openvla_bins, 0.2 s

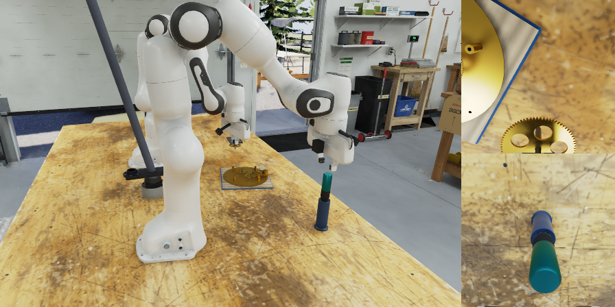R 313 31 1043, 0 93 37, 32 35 -88, 52. L 22 -61 1586, 0 93 37, -56 -30 77, 3. Camera 654, 0 -93 -37

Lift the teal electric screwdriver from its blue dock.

128 128 128 128 129 128 165 142 141 102 128 182 149 0
